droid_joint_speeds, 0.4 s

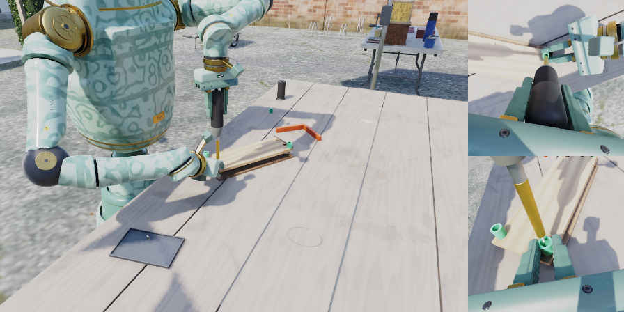R joints 29 38 -58 103 105 -46 127, 372 -20 54, 3 88 -47, 100 -4 0, 17. L joints 109 10 -103 108 125 -91 88, 372 -12 228, -1 0 -100, -57 -82 0, 36. Torso joints 327. Base. Camera 811 -804 577, -38 79 -48, 90 44 0

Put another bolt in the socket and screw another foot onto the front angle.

[0.00, 0.00, 0.00, 0.00, 0.00, 0.00, 0.00, 0.92, -0.04, -0.01, -0.02, -0.01, -0.06, 0.02, 0.00, 0.77, 0.000, 0.000, 0.000, 0.000]
